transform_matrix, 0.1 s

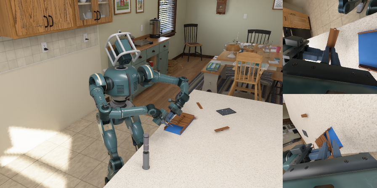R 451 145 127, 0 71 -71, 0 -71 -71, 17. L 418 168 128, -1 -71 -71, -1 71 -71, 7. Base. Camera 1631 -801 985, -79 48 -39, 52 85 0
right matrix: 1.000 -0.001 0.000 0.451 -0.001 -0.706 0.709 0.145 -0.001 -0.709 -0.706 0.127; gripper: 0.017
left matrix: -1.000 -0.008 -0.005 0.418 -0.002 0.708 -0.706 0.168 0.009 -0.706 -0.708 0.128; gripper: 0.007
base: 0.000 0.000 0.000

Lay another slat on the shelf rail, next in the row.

right matrix: 1.000 -0.001 0.001 0.452 -0.001 -0.705 0.709 0.136 0.000 -0.709 -0.705 0.136
left matrix: -1.000 -0.007 -0.005 0.417 -0.001 0.708 -0.706 0.168 0.008 -0.706 -0.708 0.128; gripper: 0.000
